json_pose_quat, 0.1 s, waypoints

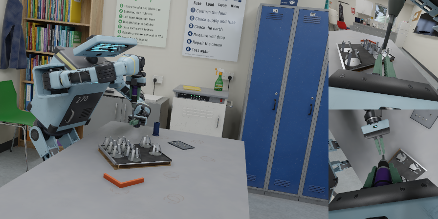R 382 94 285, 1 1 -100, 97 24 1, 33. L 376 105 124, 24 -97 0, -97 -24 0, 8. Base. Camera 1483 -1687 649, -44 88 -20, 88 47 11
{"right": {"position": [0.382, 0.094, 0.285], "rotation": [0.002, 0.618, 0.786, 0.006], "gripper": 0.033}, "left": {"position": [0.376, 0.105, 0.124], "rotation": [0.436, 0.557, -0.433, 0.558], "gripper": 0.008}, "base": [0.000, 0.000, 0.000]}

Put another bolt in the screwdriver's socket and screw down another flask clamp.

{"right": {"position": [0.416, 0.075, 0.281], "rotation": [0.002, 0.667, 0.745, 0.006], "gripper": 0.000}, "left": {"position": [0.380, 0.131, 0.121], "rotation": [0.436, 0.554, -0.435, 0.560], "gripper": 0.009}}
